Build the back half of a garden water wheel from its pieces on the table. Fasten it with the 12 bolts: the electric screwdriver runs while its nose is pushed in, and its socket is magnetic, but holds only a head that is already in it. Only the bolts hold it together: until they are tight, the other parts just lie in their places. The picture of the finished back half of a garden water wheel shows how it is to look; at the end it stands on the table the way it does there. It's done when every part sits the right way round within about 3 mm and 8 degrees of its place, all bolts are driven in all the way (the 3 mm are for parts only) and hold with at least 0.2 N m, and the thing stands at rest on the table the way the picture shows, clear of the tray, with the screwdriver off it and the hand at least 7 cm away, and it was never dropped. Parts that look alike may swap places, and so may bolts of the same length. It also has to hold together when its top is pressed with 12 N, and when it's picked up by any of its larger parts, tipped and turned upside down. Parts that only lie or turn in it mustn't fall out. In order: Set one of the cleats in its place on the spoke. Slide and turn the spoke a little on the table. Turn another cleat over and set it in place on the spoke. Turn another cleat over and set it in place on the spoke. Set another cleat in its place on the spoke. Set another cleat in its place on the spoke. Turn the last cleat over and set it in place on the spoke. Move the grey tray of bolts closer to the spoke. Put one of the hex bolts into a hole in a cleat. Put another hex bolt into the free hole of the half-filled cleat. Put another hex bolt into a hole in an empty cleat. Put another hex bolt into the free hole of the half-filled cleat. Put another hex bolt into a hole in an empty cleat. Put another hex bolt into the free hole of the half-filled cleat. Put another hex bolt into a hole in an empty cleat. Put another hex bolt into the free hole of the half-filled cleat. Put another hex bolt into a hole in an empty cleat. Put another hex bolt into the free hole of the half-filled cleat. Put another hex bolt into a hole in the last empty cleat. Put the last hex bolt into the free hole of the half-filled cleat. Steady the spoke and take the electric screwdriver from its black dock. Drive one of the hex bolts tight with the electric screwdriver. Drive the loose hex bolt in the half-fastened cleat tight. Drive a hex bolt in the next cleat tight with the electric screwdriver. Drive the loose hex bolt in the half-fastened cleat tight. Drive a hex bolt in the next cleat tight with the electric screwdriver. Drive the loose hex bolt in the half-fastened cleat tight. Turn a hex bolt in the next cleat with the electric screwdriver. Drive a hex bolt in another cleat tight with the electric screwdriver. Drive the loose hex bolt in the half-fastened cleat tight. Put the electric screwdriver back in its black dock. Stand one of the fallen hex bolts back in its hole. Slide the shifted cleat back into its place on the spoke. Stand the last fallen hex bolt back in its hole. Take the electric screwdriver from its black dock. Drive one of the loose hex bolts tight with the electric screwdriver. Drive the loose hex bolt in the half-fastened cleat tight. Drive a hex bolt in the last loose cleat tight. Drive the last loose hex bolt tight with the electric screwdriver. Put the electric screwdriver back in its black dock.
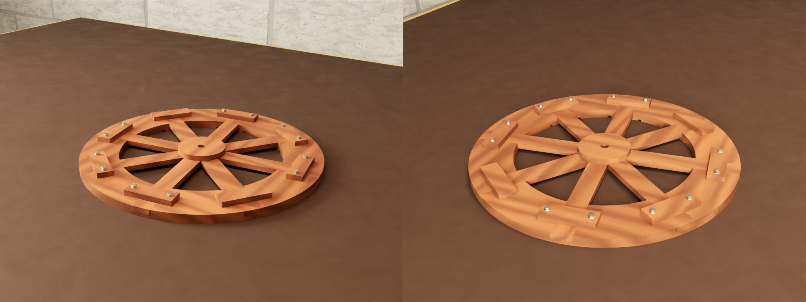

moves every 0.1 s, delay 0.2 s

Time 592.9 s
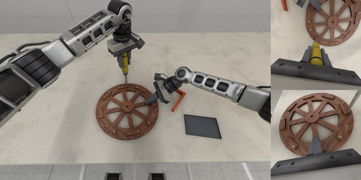C553 R513632327434574485478499597000e591567283 L486595355499600501419500441030e438552303 E500553

L500509501
hold
L500509501
L500510501
hold
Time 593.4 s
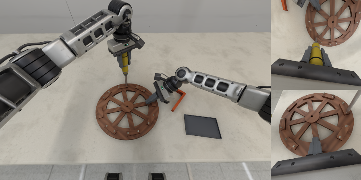C553 R513632327434574485478499597000e591567283 L486595355499600500419499441030e438552303 E500553

L499510500
hold
hold
hold
hold
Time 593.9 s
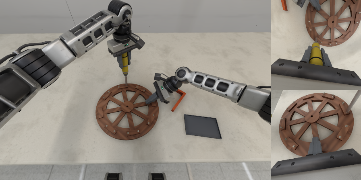C553 R513632327434574485478499597000e591567283 L486595355499600500419500441030e438552303 E500553

hold
hold
hold
hold
hold
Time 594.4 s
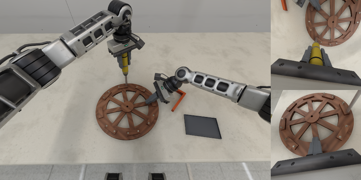C553 R513632327434574485478499597000e591567283 L486595355499600500419500441030e438552303 E500553

hold
hold
hold
hold
hold
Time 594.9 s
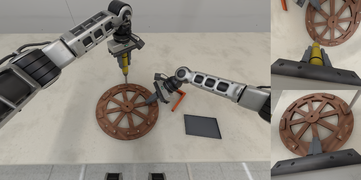C553 R513632327434574485478499597000e591567283 L486595355499600500419500441030e438552303 E500553

hold
L500508500
hold
hold
L500508501
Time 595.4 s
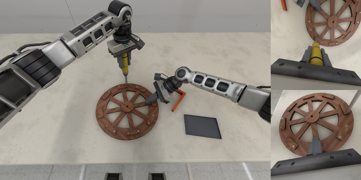C553 R513632327434574485478500597000e591567283 L486596355499600500420500441030e438552303 E500553

hold
L500508500
hold
hold
hold
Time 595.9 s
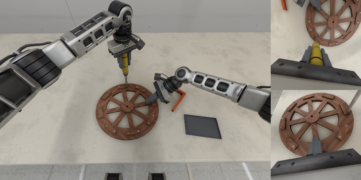C553 R513632327434574485478499597000e591567283 L486596355499600500420500440030e438552303 E500553

hold
hold
hold
hold
hold
L500507500
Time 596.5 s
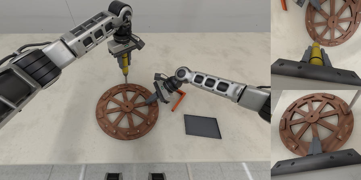C553 R513632327434574485478499597000e591567283 L486596355499600500420500441030e438552303 E500553

L500506500
L500503500
L500500500
L500495500
L500490500
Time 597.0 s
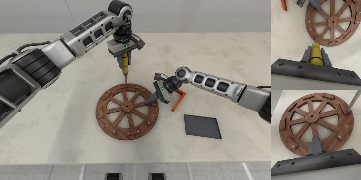C553 R513632327434574485478500597000e591567283 L486595355499600501420500441030e438552303 E500553

L497485499
L492484498
L486487498
L483490497e481493499
L483495496e478491499
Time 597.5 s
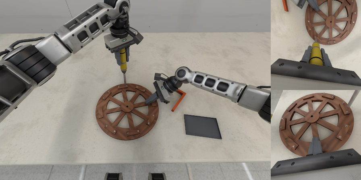C553 R513632327434574485478500597000e591567282 L483588354499600500419500441030e434550303 E500553

L484498496
L489500497e487496498
L494501499
hold
hold
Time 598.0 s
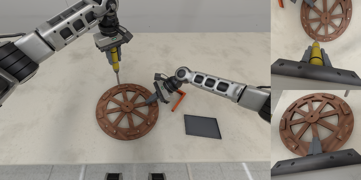C553 R516631332434574485477500597000e595566288 L479586356499600500420500440030e429545307 E500553

hold
hold
hold
hold
hold
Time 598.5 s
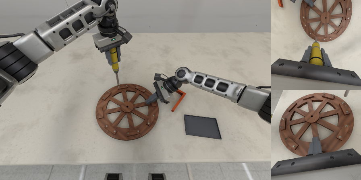C553 R516631332434574485477500597000e595566288 L479586356499600500420500440030e429546307 E500553

hold
hold
hold
hold
hold
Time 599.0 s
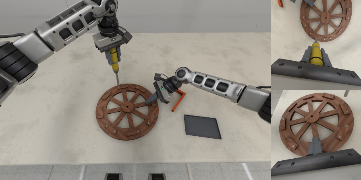C553 R516631332434574485477500597000e595566288 L479586357499600500420500440030e429546307 E500553

hold
hold
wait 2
L500501501
L500504501
L500506500
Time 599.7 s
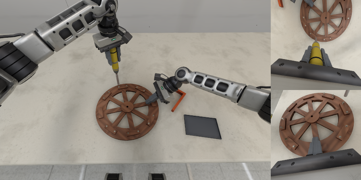C553 R516631332434574485477500597000e595566288 L479586357499600500420500440030e429546307 E500553

L500506500
L500505501
L500505502
L500505501
L500505501
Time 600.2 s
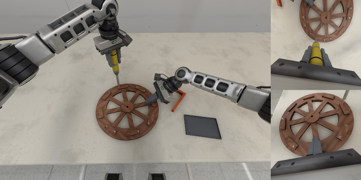C553 R516631332434574485477500597000e595566288 L479590357499600500420500440030e429547306 E500553

L500505501
L500505501
L500504501
L500505501
L500505501
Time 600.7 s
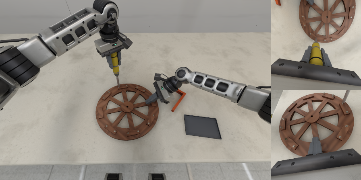C553 R516631332434574485477500597000e595566288 L479592357499600500420499440030e429548306 E500553

L500508501
L499509501
L499509501
L499509501
hold
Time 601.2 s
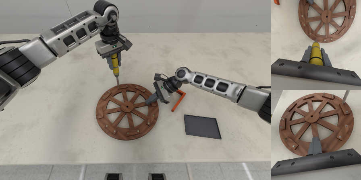C553 R516631332434574485477499597000e595566288 L479593357499600500420499440030e429549306 E500553

L499509500
hold
hold
L500509501
L500510501
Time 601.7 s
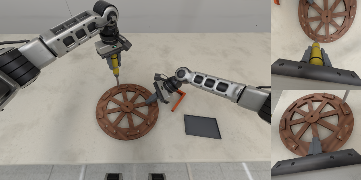C553 R516631332434574485477499597000e595566288 L479593357499600500420500440030e429549306 E500553

hold
hold
hold
hold
hold
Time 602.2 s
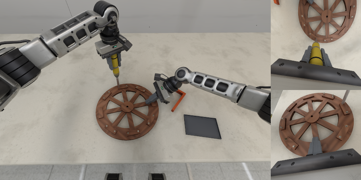C553 R516631332434574485477499597000e595566288 L479594357499600500420499440030e429549306 E500553

L499509501
hold
L499509501
hold
L500509501
